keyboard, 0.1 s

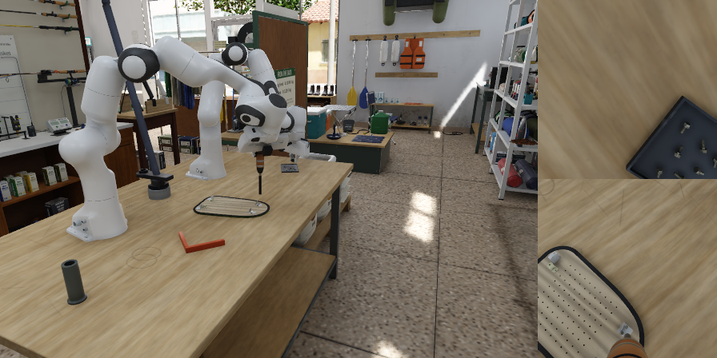R -42 369 1429, -25 81 54, 92 2 40, 33. L 124 528 1893, -10 99 -7, -58 0 82, 11. Camera 605, -1 32 95, 100 2 0

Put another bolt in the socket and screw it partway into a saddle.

R> x10 L> d3 f8 w12 i1 e2 l1
